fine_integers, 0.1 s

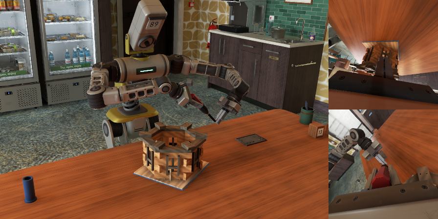R 456 89 300, 10 86 -50, 85 -34 -41, 30. L 443 220 177, -2 -65 -76, 100 3 -5, 2. Base. Camera 1688 -857 827, -80 49 -34, 52 85 1
45563,8889,29982,-19341,-10049,-7056,2955,44318,22000,17722,17812,18639,-7166,156,0,0,0

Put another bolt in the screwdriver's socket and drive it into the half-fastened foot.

45521,8883,30070,-19312,-10032,-7029,0,44302,21997,17752,17806,18631,-7174,0,3,-1,0
